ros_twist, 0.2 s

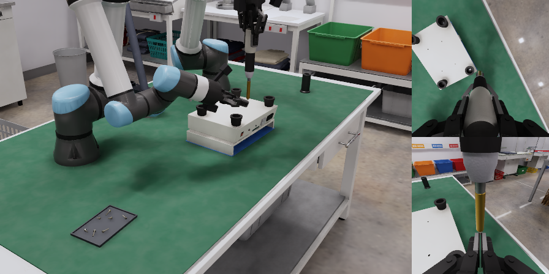R 510 -120 200, 46 79 -41, 87 -50 0, 2. L 523 -98 402, 1 0 -100, 87 -50 1, 34. Camera 1165 -1284 704, -51 75 -43, 83 56 1

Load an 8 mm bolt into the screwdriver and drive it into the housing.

right_twist: {linear: {x: 0.000, y: 0.000, z: 0.000}, angular: {x: 0.00, y: 0.00, z: 0.00}}
right_gripper: {position: 0.000}
left_twist: {linear: {x: 0.010, y: 0.000, z: 0.003}, angular: {x: 0.01, y: 0.02, z: -0.28}}
left_gripper: {position: 0.025}
